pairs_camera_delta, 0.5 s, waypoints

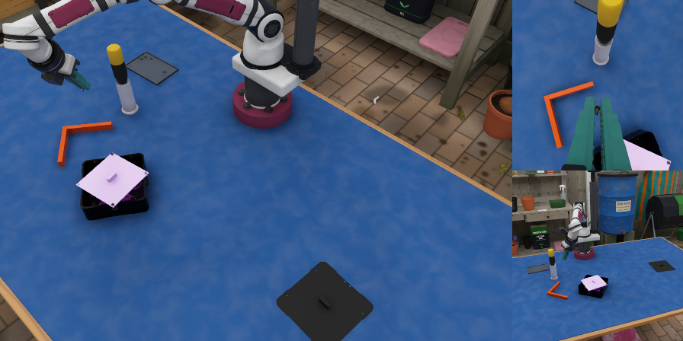R -411 -204 1146, 13 20 97, 97 19 -16, 6. Camera 961, 0 -64 -77

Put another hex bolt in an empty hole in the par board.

position x=-12 y=+79 z=+0 rotation rx=+14.3 ry=-23.5 rz=-26.6 grip=-6
